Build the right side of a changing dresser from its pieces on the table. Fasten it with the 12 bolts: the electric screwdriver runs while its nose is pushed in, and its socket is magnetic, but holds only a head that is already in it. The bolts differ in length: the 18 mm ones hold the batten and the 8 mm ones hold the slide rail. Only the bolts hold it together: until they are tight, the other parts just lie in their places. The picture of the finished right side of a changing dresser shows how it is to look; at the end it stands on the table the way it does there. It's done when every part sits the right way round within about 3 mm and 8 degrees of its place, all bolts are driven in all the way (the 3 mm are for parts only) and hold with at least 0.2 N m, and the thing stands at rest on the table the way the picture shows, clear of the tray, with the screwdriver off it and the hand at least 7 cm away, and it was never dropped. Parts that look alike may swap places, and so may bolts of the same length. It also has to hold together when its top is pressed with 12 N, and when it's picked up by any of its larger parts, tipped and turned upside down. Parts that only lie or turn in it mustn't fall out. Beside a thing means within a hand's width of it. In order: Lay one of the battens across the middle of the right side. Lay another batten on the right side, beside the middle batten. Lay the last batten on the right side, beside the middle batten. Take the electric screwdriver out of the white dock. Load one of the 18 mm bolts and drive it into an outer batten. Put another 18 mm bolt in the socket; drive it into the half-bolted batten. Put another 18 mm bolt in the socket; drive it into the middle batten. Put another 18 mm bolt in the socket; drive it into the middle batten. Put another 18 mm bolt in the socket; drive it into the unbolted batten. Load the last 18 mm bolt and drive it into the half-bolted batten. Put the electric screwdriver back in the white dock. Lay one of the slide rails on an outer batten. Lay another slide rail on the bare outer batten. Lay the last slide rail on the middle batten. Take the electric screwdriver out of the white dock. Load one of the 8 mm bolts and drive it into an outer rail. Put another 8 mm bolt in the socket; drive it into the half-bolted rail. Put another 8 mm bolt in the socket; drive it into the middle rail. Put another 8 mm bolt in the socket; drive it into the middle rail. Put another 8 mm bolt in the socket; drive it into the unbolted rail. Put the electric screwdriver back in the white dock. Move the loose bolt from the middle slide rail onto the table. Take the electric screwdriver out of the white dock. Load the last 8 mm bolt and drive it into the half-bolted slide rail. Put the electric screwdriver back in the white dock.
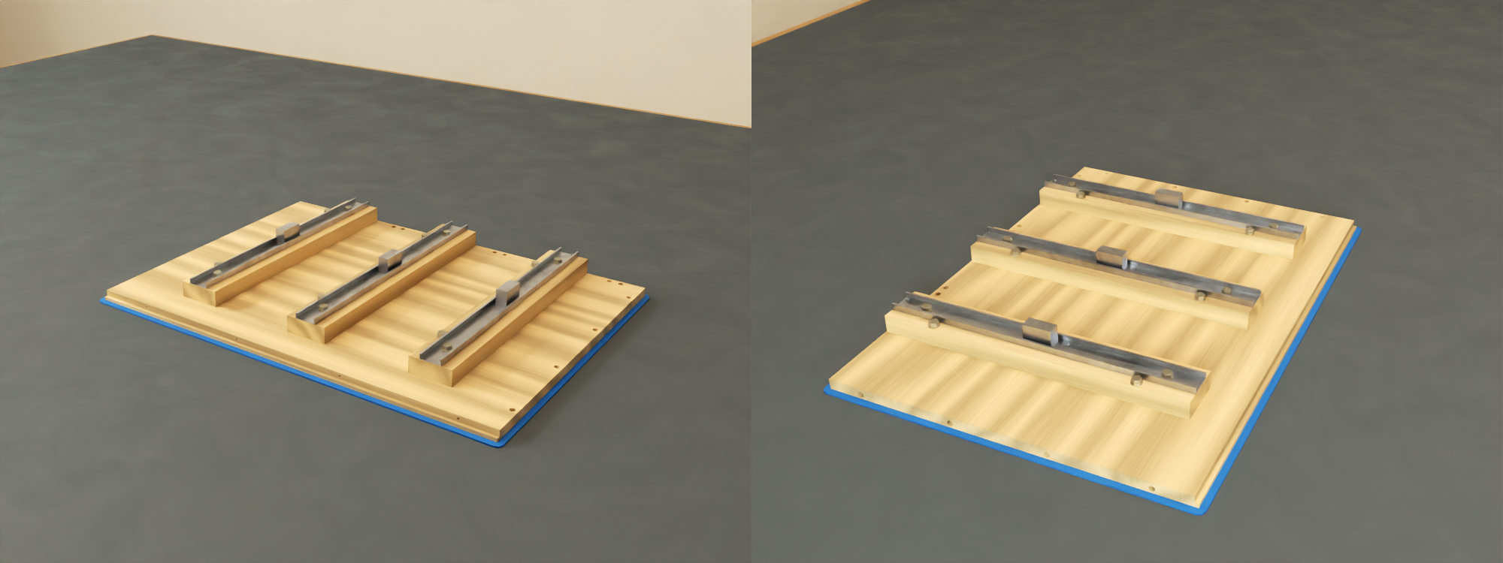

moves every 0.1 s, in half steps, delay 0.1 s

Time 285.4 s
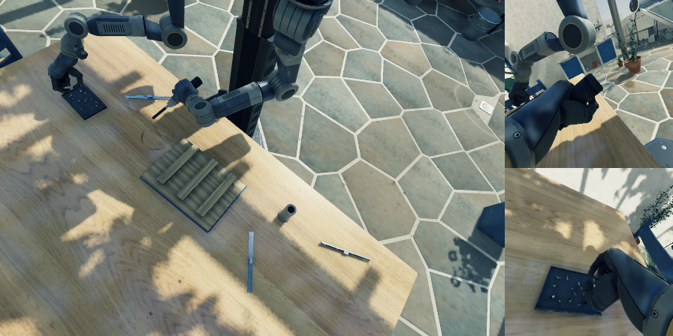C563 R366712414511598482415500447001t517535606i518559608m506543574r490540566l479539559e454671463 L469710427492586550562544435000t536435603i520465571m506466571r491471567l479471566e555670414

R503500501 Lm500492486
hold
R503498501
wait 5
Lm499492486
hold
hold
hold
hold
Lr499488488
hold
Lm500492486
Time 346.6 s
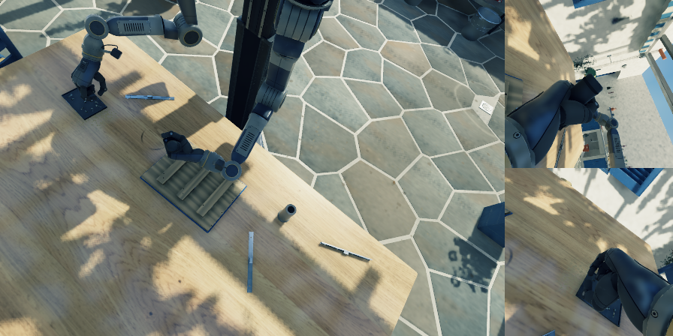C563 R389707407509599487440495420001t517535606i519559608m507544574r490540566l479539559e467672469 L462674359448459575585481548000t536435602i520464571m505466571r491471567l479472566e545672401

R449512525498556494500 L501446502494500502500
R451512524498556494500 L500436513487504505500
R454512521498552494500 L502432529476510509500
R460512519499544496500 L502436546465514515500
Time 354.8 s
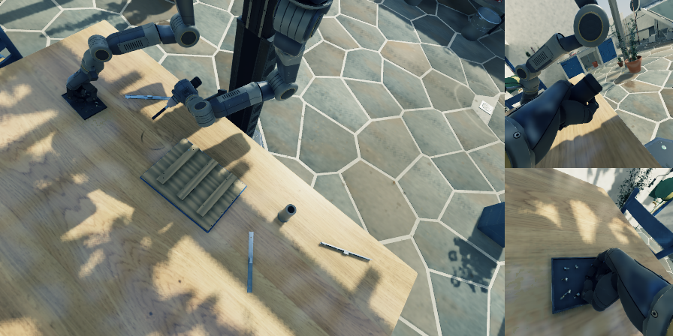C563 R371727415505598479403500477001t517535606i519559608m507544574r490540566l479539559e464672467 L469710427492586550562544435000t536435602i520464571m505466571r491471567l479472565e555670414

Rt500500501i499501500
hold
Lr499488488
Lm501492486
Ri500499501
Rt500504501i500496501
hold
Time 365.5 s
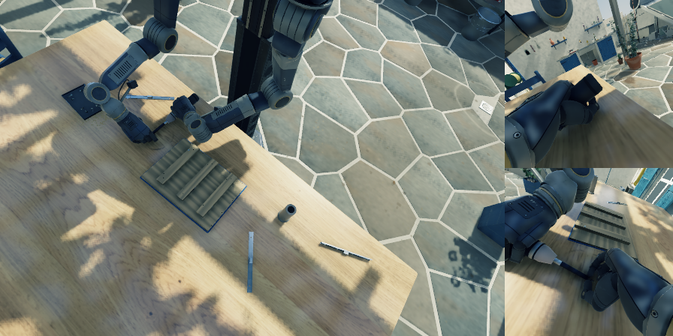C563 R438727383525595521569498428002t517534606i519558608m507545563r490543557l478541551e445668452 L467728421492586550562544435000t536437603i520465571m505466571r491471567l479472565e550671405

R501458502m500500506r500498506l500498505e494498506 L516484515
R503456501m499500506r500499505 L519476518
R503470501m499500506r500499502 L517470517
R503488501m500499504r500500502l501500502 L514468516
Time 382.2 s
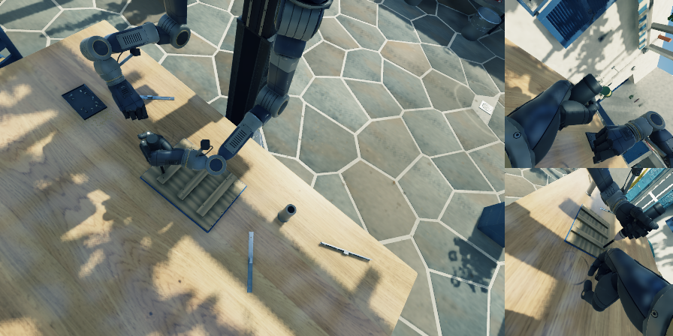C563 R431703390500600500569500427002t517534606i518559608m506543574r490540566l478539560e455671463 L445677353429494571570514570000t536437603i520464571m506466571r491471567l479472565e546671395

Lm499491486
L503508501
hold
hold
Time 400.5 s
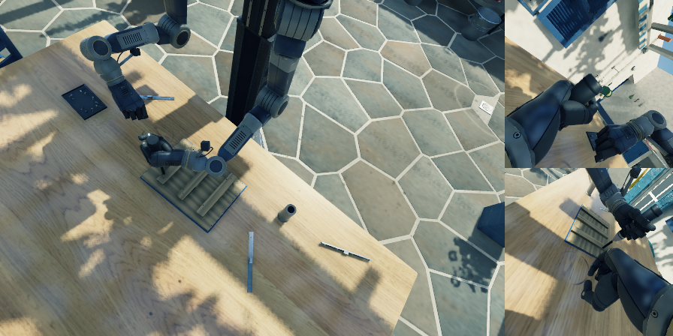C563 R431703390500600500569500427002t517534606i518559608m506543574r490540566l478539560e455671463 L445678353430494571570514570000t536437603i520464571m505466571r491471567l479472565e546671395

hold
hold
hold
hold
hold
hold
Ll500488480
hold
hold
hold
Ll499488480
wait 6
Lm501491486
hold
hold
hold
hold
Lm500492486
hold
hold
hold
Lm499492486
hold
hold
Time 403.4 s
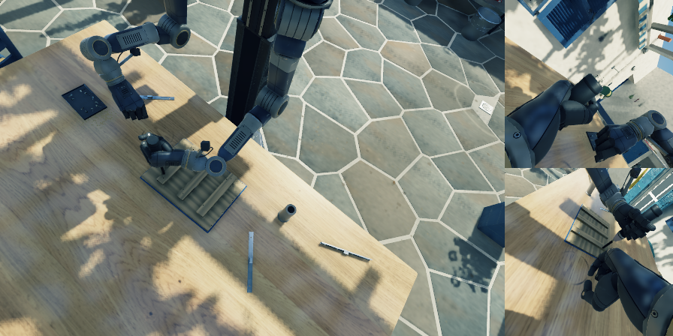C563 R431703390500600500569500427002t517534606i518559608m506543574r490540566l478539560e455671463 L445678353430494571570514570000t536437603i520464571m505466571r491471567l479472565e546671395

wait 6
Lr499488489
hold
Lm500492486
hold
hold
hold
hold
Ll498488480
hold
hold
Li502492484
Ll499488480
hold
hold
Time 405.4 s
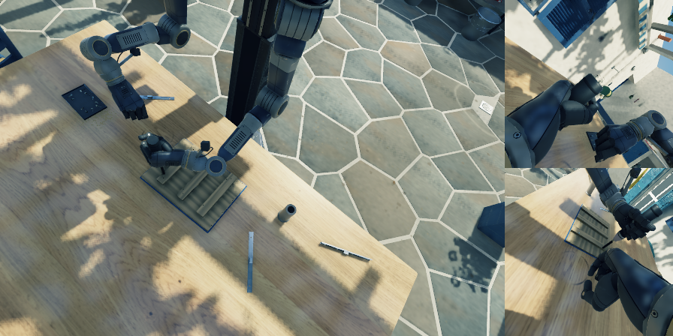C563 R431703390500600500569500427002t517534606i518559608m506543574r490540566l478539560e455671463 L445678353430494571570514570000t536437603i520464571m505466571r491471566l479472565e546671395

Lr498488489
hold
hold
Ll499488480
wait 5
R499496503500502500500
R495490504498510501500 Ll500488480
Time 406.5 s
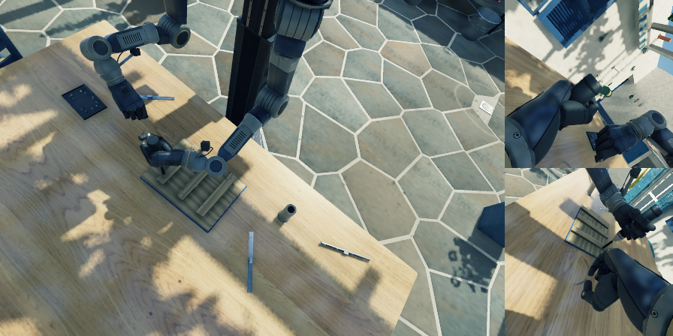C563 R431703390500600500569500427002t517534606i518559608m506543574r490540566l478539560e455671463 L445678353430494571570514570000t536437603i520464571m505466571r491471566l479472565e546671395

R488482509498524501500 L502502499
R481474511500540500500 L502498499502500499500i501492485
R476472515502552499500 L502496493506500498500
R474476516500558500500 L500496483512500498500l499488480
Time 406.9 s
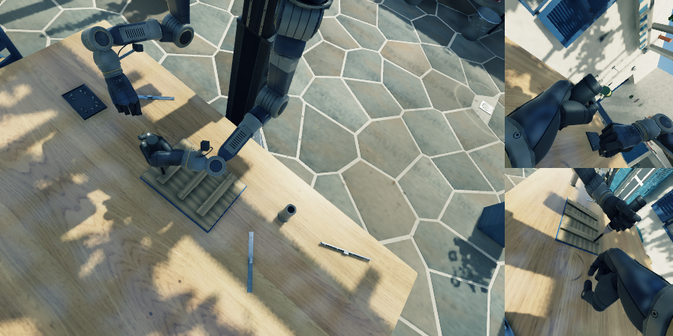C563 R427698392500600500550500413002t517534606i518559608m506543574r490540566l478539560e458671465 L445678353430494571570513570000t536437603i520464571m505466571r491471566l479471566e546671395

R471482519501562502500 L499496473518500498500
R469486520501562502500 L496494461526500495500
R467488520500562500500 L496496453530498495500e498496460
R467492520500564500500 L495498451532498495500
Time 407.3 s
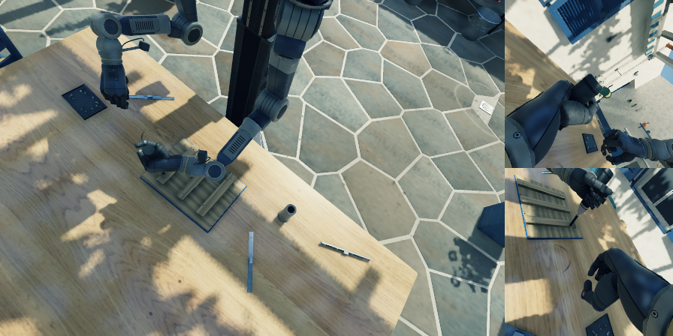C563 R420695396500600500505500400002t517534606i518559608m506543574r490540566l478539560e466671470 L444676346429484569570500571000t536437603i520464571m505466571r491471566l479472565e545671390

R467494520501564502500 L495500451532500495500m501492486
R466494523501562502500 L494502453530500495500
R466498523498562501500 L494500460526500495500
R464500524498562501500 L496492472518500496500
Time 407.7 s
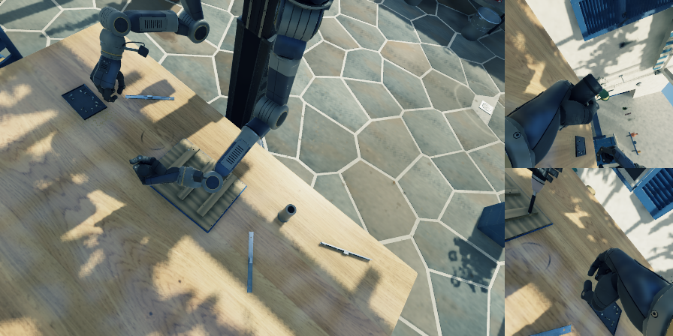C563 R412694400500600500457500410002t517534606i518559608m506543574r490540566l478539560e472671474 L442677335428470563569480569000t536437603i520464571m506466571r491471566l479472565e544669382

R464502524498562501500 L498482482509500497500
R464504524496562501500 L498472488
R466506523494562502500 L501460496497500499500
R466506523492562503500 L502444506494502500500m500492486
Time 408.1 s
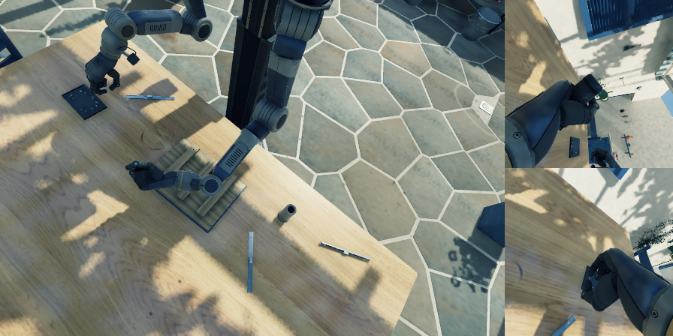C563 R403694405499600498420498440002t517534606i518559608m506543574r490540566l478539560e474670476 L442672330428466561569475568000t536437603i520464571m506466571r491471566l479472565e543668378

R466508523492562503500 L505434519486508503500
R464508524492562503500 L508430540473514508500
R464510524492562503500 L510438558462520512500
R464512524492562503500 L514456574454526514500
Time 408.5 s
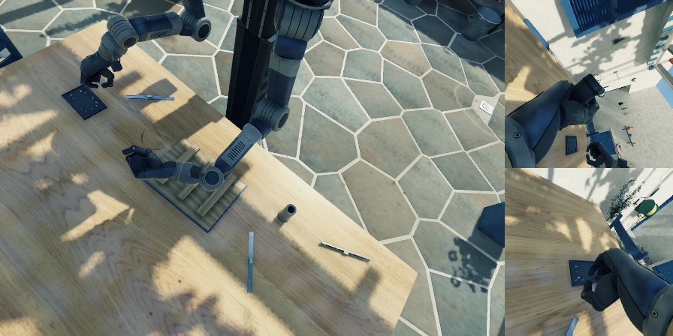C563 R395696410495600493402494483002t517534606i518559608m506543574r490540566l478539560e473670475 L443659336435473571575488565000t536437603i520464571m506466571r491471566l479472565e544668379

R466514523492562503500 L517478583449530516500e504498492
R466512523492562503500 L518498591449530518500
R466514523492562503500 L517514594449530518500
R467516520494564500500 L517528594450528516500m499492486r499487489
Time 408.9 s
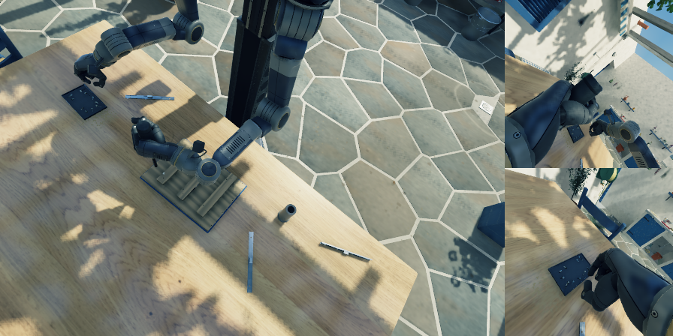C563 R387699414489599491405493531002t517534606i518559608m506543574r490540566l478539560e467671472 L447657356454496589587520546000t536437603i520464571m506466571r491471566l479472565e545669379

R469516520494564500500 L518536591452528515500
R471518519492562503500 L517542588452528515500
R473520518492562503500 L518546585455526516500
R475520518492562503500 L517550583455526516500
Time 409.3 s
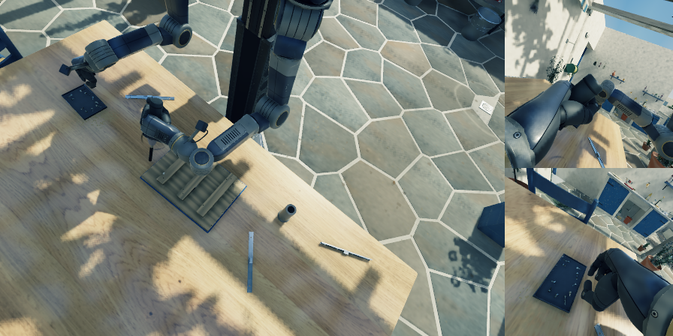C563 R379704419484598492431495572002t517534606i518559608m506543574r490540566l478539560e456671464 L451666375472525593589542516000t536437603i520464571m505466571r491471567l479472565e545670383

R476522517492560503500 L517554581454526514500
R474526516494556500500 L515558577456524514500
R478526514494548500500 L516560575456524514500
R484520510496532501500 L516564573454524514500m500492486l499488480
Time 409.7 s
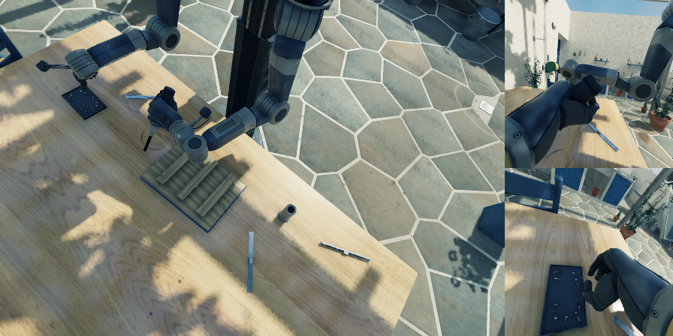C563 R373709422480598495469498595002t517534606i518559608m506543574r490540566l478539560e447669456 L455681393485552584584552483000t536437603i520464571m505466571r491471567l479472565e545671388

R492512507498518501500 L513566572452526515500
L514570567452526515500
R501500502 L513570559457524516500i502492484
L512568551464520513500
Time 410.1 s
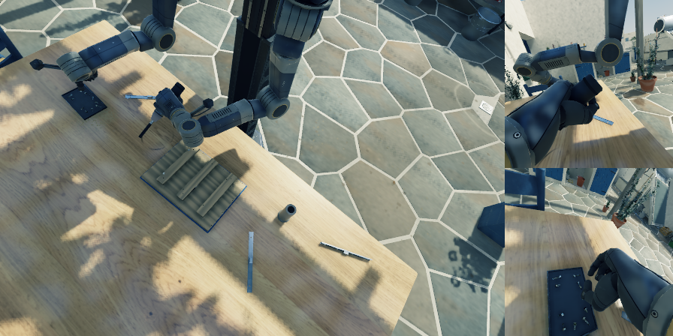C563 R371712423479598496481500598002t517534606i518559608m506543574r490540566l478539560e443668453 L458697408492576564571550450000t536437603i520464571m505466571r491471567l479472565e546671394

L510558539471514508500
L507540525481508507500
L505520513491504503500
L504506505
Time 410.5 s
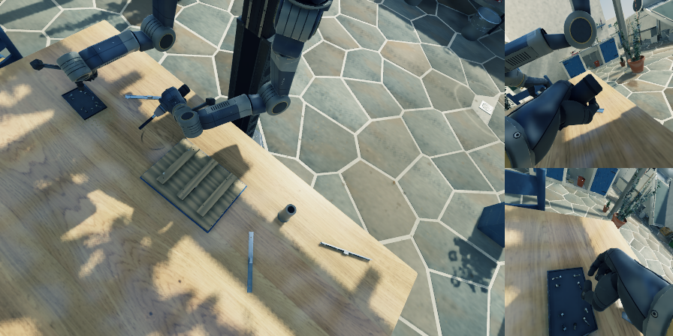C563 R371712424479598496480500598002t517534606i518559608m506543574r490540566l478539560e443668453 L460709415492586551563544435000t536437603i520464571m505466571r491471567l479472565e547672399

Lm501491486
hold
L502496499499500503500
hold
hold
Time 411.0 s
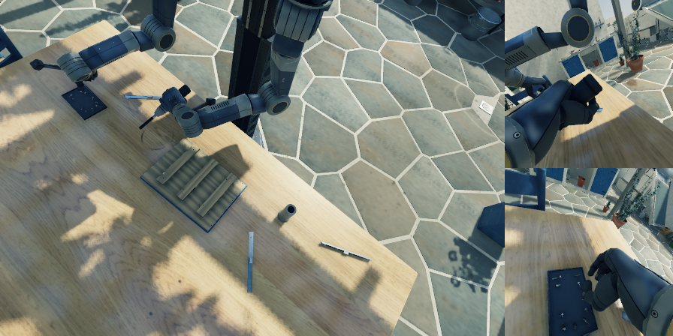C563 R371712423479598496480500598002t517534606i518559608m506543574r490540566l478539560e443668453 L460710415492586550562544435000t536437603i520464571m506466571r491471567l479472565e548672399

L503498501m500492486
hold
hold
Lr498488489
hold
hold
Lm499492486
hold
hold
hold
hold
hold
hold
Li501492485
hold
Lm500492486
hold
hold
hold
hold
hold
hold
Lm501492486r499487490l498488481
hold
hold
hold
Ll499488480
hold
Lr498488489
Lm500492486
hold
hold
hold
hold
Ll500488480
Li502492484m499492486
hold
hold
hold
hold
Ll499488480
hold
hold
Lm500492486
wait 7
Lm501492486
hold
R502504499
R500518500
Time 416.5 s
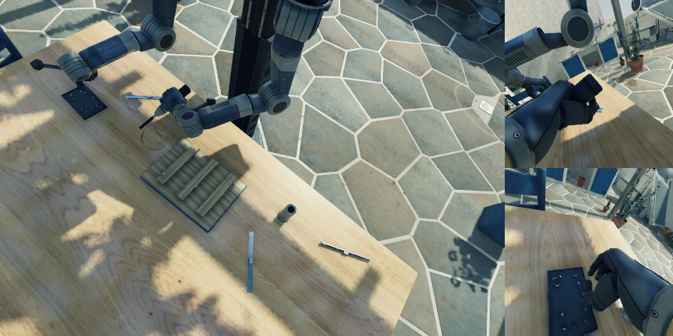C563 R371712423479598496480500598002t517534606i518559608m506543574r490540566l478539560e443668453 L460710415492586550562544435000t536437603i520464571m506466571r491471567l479472565e548672399

R501534502
R501548502 Lr499488489
R503550501 Lm500492486
R503538501
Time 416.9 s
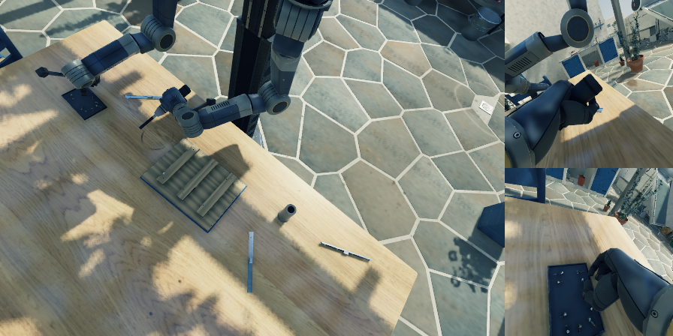C563 R371721424479598496480499598002t517534606i518559608m506543574r490540566l478539560e443668453 L460710415492586550562544435000t536437603i520464571m506466571r491471567l479472565e548672399

R503524501 Li501492485
R503516501e492498503
R500510500
R501508502
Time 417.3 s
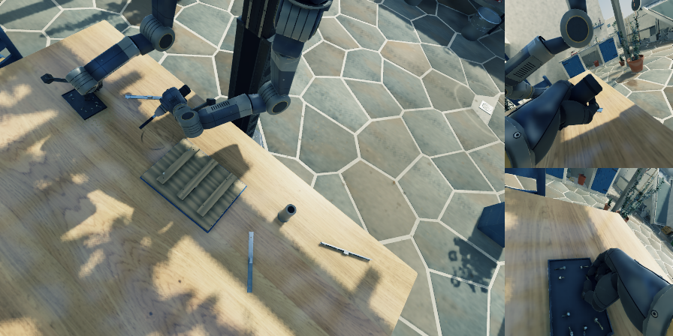C563 R371726424479598496480499598002t517534606i518559608m506543574r490540566l478539560e443667453 L460710415492586550562544435000t536437603i520464571m506466571r491471566l479472565e548671399

R503508501498500501500
Lm499492486
hold
Ri500500501
R503508501
Rt500503500i500498501
Rt500505500i500496501
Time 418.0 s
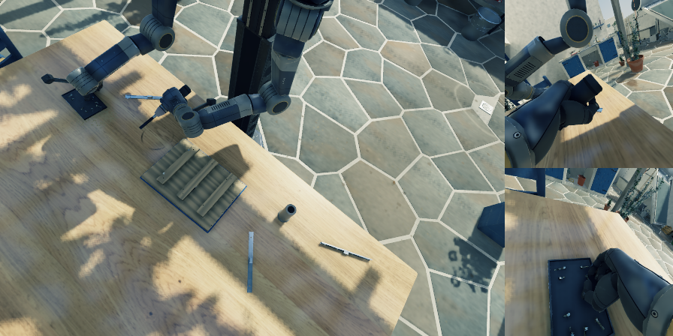C563 R371726423478597497481499598002t517534606i518559607m506543574r490540566l478539560e442667453 L460710415492586550562544435000t536437603i520464571m505466571r491471566l479472565e548671399

hold
Ri501495500
Ri501495500 Lm500492486
Rt500503500i501494499
